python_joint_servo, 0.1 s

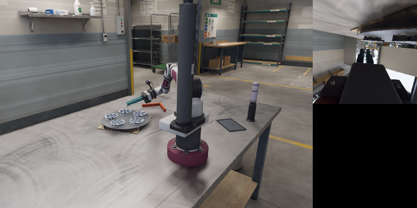R joints 42 81 50 36 106 15, 515 -151 78, 48 83 -29, -86 50 2, 6. Camera -425 704 510, 61 -72 -33, -77 -64 -1
arm.servo_j([0.725, 1.413, 0.869, 0.636, 1.855, 0.267])
arm.gripper.move(0.006)

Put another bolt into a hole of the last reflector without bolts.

arm.servo_j([0.724, 1.445, 0.840, 0.644, 1.857, 0.264])
arm.gripper.move(0.003)
